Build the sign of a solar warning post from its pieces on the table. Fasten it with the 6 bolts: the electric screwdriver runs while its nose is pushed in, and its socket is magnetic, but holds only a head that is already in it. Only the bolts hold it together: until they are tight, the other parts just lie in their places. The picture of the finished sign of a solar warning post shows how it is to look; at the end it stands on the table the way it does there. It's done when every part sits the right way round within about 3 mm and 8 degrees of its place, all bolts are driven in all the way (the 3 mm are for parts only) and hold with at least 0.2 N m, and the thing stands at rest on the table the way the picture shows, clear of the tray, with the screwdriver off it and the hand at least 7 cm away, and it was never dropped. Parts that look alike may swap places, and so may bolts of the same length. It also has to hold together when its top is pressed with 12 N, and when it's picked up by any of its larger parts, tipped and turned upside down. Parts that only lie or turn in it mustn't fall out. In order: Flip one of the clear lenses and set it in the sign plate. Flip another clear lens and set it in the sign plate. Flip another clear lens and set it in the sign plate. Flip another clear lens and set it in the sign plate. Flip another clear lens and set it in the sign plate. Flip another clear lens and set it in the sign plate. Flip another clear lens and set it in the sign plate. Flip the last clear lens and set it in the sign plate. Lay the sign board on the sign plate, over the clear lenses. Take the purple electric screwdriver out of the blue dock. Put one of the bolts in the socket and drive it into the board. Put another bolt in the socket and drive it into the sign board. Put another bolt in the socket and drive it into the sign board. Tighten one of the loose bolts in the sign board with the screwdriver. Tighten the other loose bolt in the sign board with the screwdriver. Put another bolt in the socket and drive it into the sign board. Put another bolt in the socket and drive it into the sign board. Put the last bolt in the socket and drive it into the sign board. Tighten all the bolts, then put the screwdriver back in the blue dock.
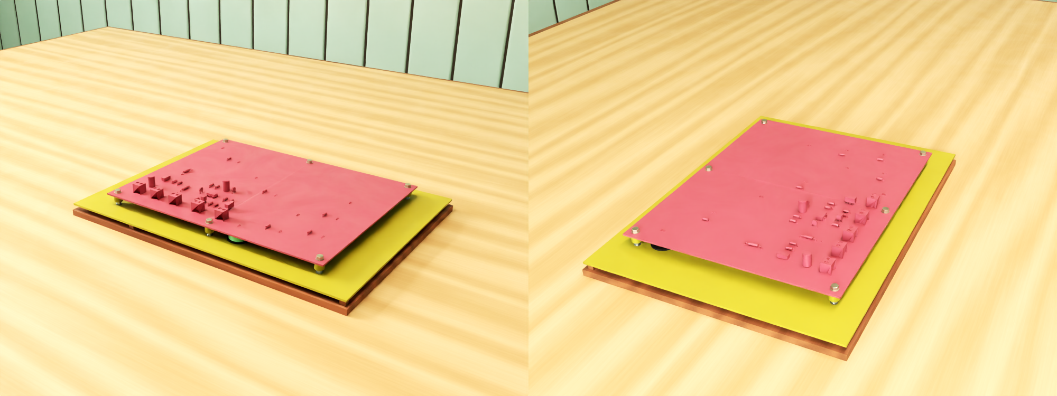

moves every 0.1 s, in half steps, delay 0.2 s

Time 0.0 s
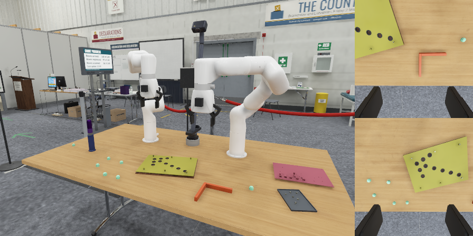C513 R461556551500600500589500455089e438498655 L528565488500600501589500455089e623514534

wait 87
R500500500500500500460 L500500500500500500460
R498504500500506500460 L500500500500500500460
R496508499500514502460 L500500500500500500460
R492514499501526504460
R489522498499538506461 L500500500500500500460
R483532497497554509500 L500500500500500500461
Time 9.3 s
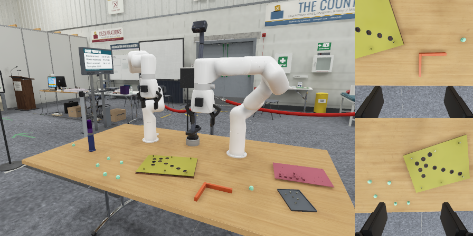C513 R460557550499600500585501447064e438498655 L528565488500600501589500455074e623514534

R481538495498566511500
R477540496496572511500
R477544496494578511500
R475546494492578512500
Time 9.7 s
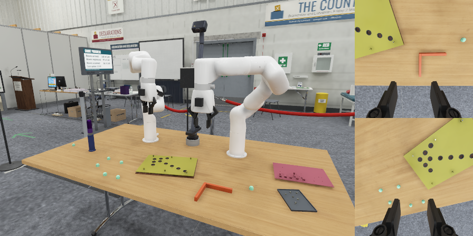C513 R456564550492600501554505416034e440498654 L528565488500600501589500455037e623514534

R475548494492580512500
R475544496490578512500
R475542496488578512500
R475544494486578513500
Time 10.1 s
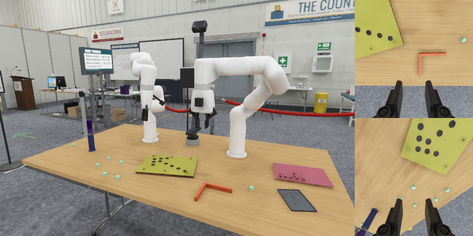C513 R451574549485599502501502400034e443497652 L528565488500600501589500455035e623514534

R475544494486578513500
R477542494484576513500
R477542494482576513500
R477544496480578514500
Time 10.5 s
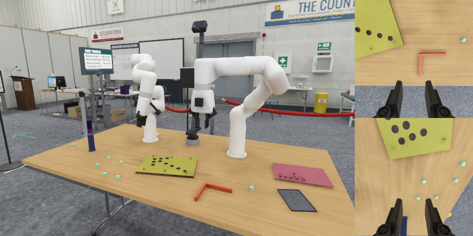C513 R446582547477597503449490415034e445497649 L528565488500600501589500455035e623514534

R475542496478576514500
R477544496476574514500
R477544494476574514500
R475546496476574512500
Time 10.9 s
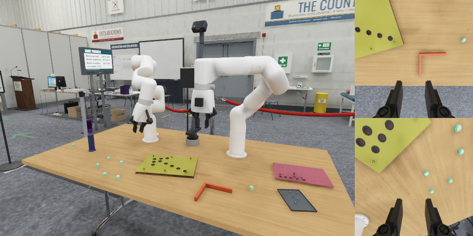C513 R441590547470595503417476450034e446497644 L528565488500600501589500455035e623514534

R475544496474574513500
R475544496472574515500
R475542496470572515500
R475542496468572516500
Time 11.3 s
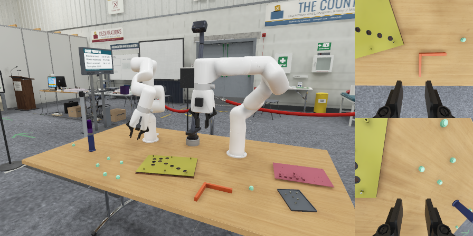C513 R436600546463593505407463503034e447497638 L528565488500600501589500455035e623514534

R475542496468570516500
R479542494466570514500
R475544494464570514500
R474542492462570515500
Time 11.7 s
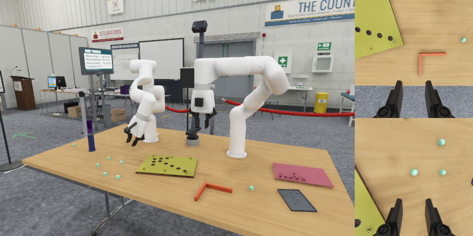C513 R431608545456590506426460555034e448498631 L528565488500600501589500455035e623514534

R477544494462570517500
R479542494462566517500
R481540495462562515500
R481534495466554512500
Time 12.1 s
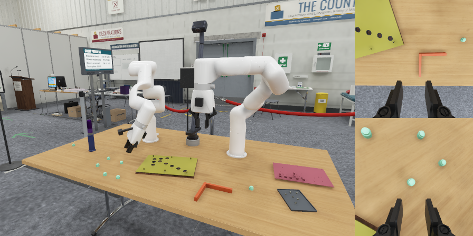C513 R426618543448585506473477594034e448501622 L528565488500600501589500455035e623514534

R485528495469546511500
R489520498479532508500e511508480
R492516501487522506500
R498506498492510503500
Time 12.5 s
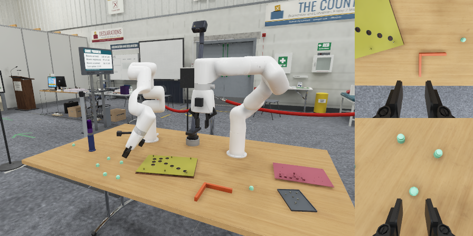C513 R423624542444583507505495600034e449503617 L528565488500600501589500455035e623514534

hold
R500498498498500500500
hold
hold
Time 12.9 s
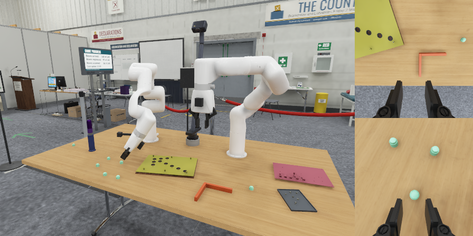C513 R422625542443582507512500599034e450503616 L528565488500600501589500455035e623514534

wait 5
R494504503
R487508504
R475516506
R471522507
R473528507
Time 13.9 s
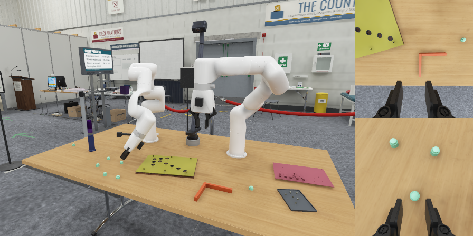C513 R420626543443582507511500599034e449504615 L528565488500600501589500455035e623514534

R481528505
R490524502
R494516499
hold
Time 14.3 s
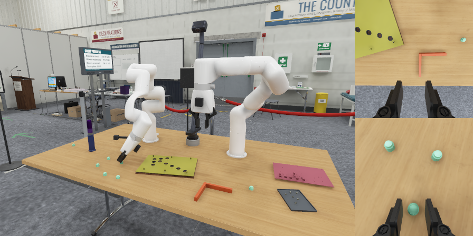C513 R416632544443582507512500599034e448505612 L528565488500600501589500455035e623514534

hold
hold
R500500502500500500476
hold
